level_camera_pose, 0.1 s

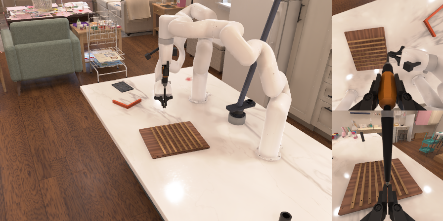R 9 850 1596, 9 36 -93, -100 0 -10, 2. L 11 642 1570, 0 100 -1, -21 1 98, 27. Camera 1740, 1 49 87, 100 -2 0
R502713649509536407400500490002 L503660643500600499479501598027

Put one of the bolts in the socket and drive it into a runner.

R502712649509536407400500490000 L503662643500600499479501598001
